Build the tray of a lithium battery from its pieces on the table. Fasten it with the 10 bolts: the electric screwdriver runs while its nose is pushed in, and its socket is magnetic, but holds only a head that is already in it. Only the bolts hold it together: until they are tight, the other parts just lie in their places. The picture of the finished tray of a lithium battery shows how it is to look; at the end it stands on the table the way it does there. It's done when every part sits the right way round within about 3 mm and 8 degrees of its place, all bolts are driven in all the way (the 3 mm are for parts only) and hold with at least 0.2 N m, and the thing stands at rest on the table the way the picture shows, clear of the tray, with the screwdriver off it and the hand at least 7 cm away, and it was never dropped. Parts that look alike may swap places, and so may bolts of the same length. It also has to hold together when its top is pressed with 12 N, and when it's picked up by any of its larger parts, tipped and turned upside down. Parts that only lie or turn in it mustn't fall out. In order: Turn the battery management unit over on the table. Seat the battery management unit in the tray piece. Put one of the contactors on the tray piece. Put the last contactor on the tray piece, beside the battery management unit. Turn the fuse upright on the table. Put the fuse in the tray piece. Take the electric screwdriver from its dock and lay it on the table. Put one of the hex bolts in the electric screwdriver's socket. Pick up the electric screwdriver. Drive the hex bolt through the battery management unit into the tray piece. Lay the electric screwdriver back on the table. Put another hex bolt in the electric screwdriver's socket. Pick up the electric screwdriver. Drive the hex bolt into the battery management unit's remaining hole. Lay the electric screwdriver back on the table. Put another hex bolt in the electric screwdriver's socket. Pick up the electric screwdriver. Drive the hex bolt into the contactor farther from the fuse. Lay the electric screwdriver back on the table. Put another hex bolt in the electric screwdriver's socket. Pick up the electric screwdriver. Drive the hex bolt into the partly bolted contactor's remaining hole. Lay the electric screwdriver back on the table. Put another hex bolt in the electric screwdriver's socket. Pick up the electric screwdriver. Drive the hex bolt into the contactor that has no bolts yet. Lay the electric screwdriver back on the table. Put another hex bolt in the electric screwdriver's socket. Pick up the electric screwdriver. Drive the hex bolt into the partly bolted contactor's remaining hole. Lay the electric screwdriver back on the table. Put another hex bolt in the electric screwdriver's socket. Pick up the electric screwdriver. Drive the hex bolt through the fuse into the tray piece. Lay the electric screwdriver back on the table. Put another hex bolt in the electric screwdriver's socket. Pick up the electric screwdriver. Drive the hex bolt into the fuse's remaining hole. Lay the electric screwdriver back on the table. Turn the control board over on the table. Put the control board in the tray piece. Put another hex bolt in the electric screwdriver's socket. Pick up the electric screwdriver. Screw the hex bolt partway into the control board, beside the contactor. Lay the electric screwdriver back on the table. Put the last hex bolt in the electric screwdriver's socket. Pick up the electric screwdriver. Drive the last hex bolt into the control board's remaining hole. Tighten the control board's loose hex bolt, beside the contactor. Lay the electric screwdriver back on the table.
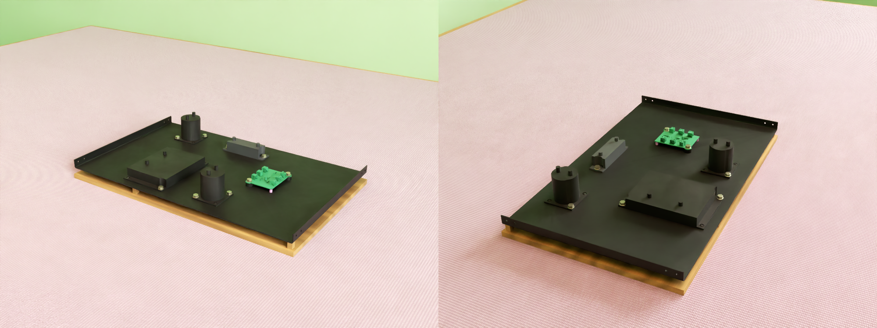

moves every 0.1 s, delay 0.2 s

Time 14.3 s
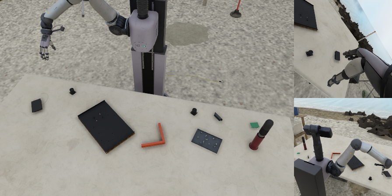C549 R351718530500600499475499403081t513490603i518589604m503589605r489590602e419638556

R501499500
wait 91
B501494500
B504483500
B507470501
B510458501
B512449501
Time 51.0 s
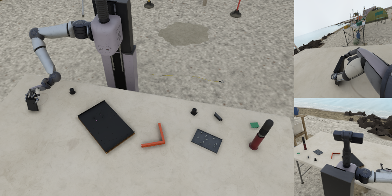C549 R323765474479544413403501524037t512505605i513571605m505538553r491536547e326706561

R504501511512500498500
R504502514516500497500
R505504515517500496500
R504505513518500496500
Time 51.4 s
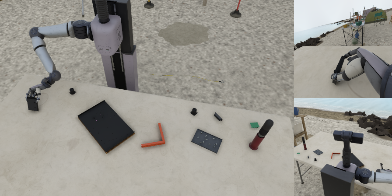C549 R324765477480554418403501524037t512505605i513571605m505538553r491536547e326705563

R504506512518500496500
R503507511518500496500
R503508510518500496500
R503509509518500496500
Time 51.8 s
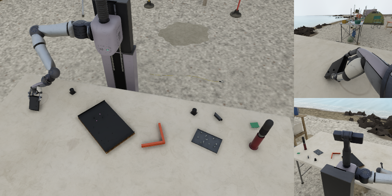C549 R325767482482569429403500525037t512505605i513571605m505538553r491536547e326704565

R502511507518500496500
R502512507518500496500
R502513506518500496500
R502514505518500496500t501517499
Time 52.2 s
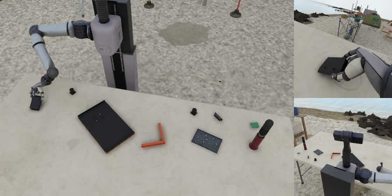C549 R326772486487584448403500525037t512505605i513571605m505538553r491536547e326703564

R502514503518500496500
R502514502518500496500
R502513501516500496500
R502509501511500497500
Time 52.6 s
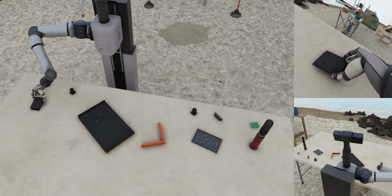C549 R327777488491594467403500525037t512505605i513571605m505538553r491536547e327702558

hold
hold
Rt499515499
hold
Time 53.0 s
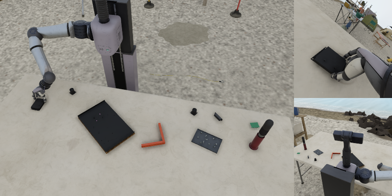C549 R327779489494597476403500525035t513507605i513570605m505538553r491536547e327701554

hold
R501501500t499513499i501487499
Rt499505500i500494500
Rt500499500i500501500
Rt500498500i500502500
Rt500498500i500502500
hold
Rt500497500i500502500
Rt500489500i500512500m500499503r500499503
Rt499487499i500514499m500499506r500499504
Ri500514498m500498506r500500505
Rt500499500m500500505r500499505
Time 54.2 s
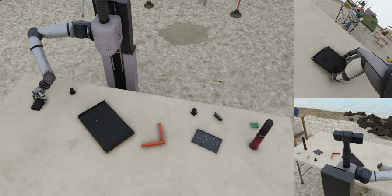C549 R327779489494597476403500525048t513498605i513579606m505537554r491535548e327701554

Rt500502500i500499500m500500504r500499504
Rt500503500i500496501r500499503
Rt500504501i500492502
Rt500510502i500489503m500500499r500500499
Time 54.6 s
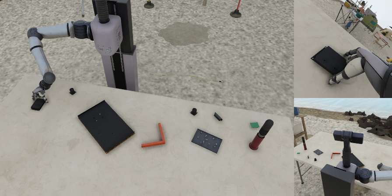C549 R327779489494597476403500525055t513494604i513586604m505536561r491534554e327701554

Rt500510502i500489502m500500497r500500498
Rt500507501i500493501
Rt500507500i500493500m500500497r500500498
R501495500m500500497r500500498
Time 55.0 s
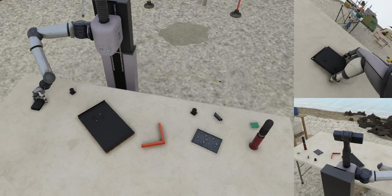C549 R327779489494597476403500525043t513501606i513577607m505536560r491534553e327701554

R501484500501500500500t500503500i500498500r500500498
R500470499503500499500t500498499i500502499m500500497r500500498
R499459499508500499500t500494499i500505499m500501499r500501499
R498453498513500497500m500500502r500500501
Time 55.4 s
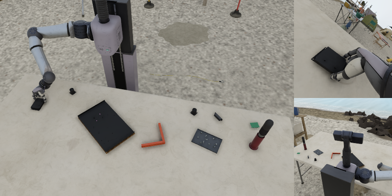C549 R327776488494597477403500524039t513504606i513574607m505536557r491534551e327700556

R499450497519500496500t500495499i500506499m500499506r500500505e503485490
R501456497520500495500t500496500i500505500m500500506
R503472498r500499504
hold
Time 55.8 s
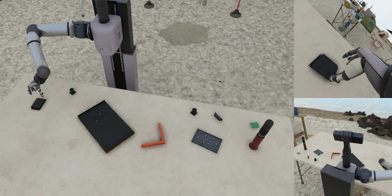C549 R326760488498600493403500524047t513498605i513580605m505536559r491534553e328695554

R501496500502500500500m500500501
hold
hold
hold
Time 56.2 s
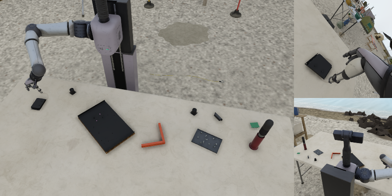C549 R327755488500600502403500524052t513496605i513583606m505537562r491533556e328694552

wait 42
Rt500499500i501501500m500500505
Rt500497499i503504499m499504519
Rt500495499i505505499m499524537
Rt500495499i506504499m500543537
Ri504504499m501549523
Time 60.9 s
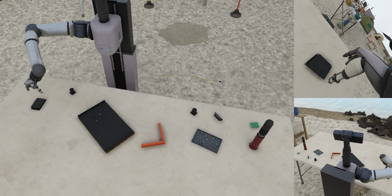C549 R327755488500600502403500524054t513494604i515585605m505537575r491533556e328694552

Rm501528507
Rm501516500
hold
hold
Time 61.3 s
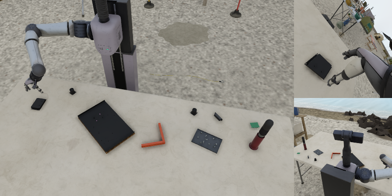C549 R327755488500600502403500524081t513490603i520588605m505584606r491533556e328694552

R501499499t500506501i500497501m500498499
R498501489i500495501m500496499
R496503478m500496500
R496503478t500503500i501500500m500499500
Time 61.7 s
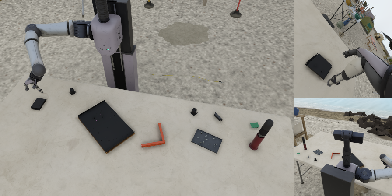C549 R327755488500600502403500524081t513493604i520587605m505588605r491533556e329693551

Rt500508501i500498500m500497500r500500499
Rt500513501i500495501m500494500r500500497
R500499500t499498500i500498500m500498500r500501500
Rr500500501
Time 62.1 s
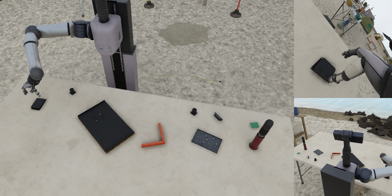C549 R325756482500600502403500524071t513500605i520583606m505584605r491533555e330693546

hold
hold
hold
hold
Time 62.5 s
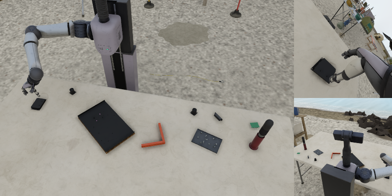C549 R325756482500600502403500524074t512496605i520583606m505583605r491533556e330693546

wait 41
R501500500
R501515501500499500500
R501534501
R501535502500499500500
R500522501
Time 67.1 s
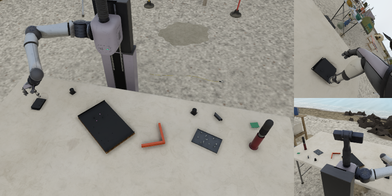C549 R325761482500600502403500524074t512496605i520583606m505583605r491533556e330694545

hold
R501501501
hold
hold
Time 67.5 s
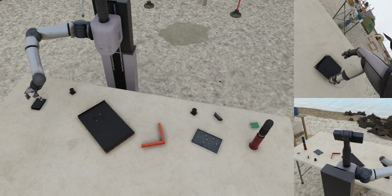C549 R325767482500600501403500523074t512496605i520583606m505583605r491533556e331696544

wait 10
R501506501
R502516501
R502523502
R503524502
